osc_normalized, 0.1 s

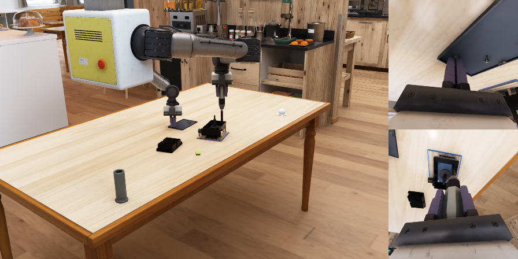R 561 -145 212, 0 0 -100, 58 -81 0, 30. L 490 120 20, -18 -13 -97, 58 -81 0, 2. Base. Camera -1042 -1236 733, 74 58 -34, 61 -79 -3

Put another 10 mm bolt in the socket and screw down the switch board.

[0.000, 0.000, 0.000, 0.000, 0.000, 0.000, 1.00, 0.000, 0.000, 0.000, 0.000, 0.000, 0.000, 0.99, 0.000, 0.000, 0.000]
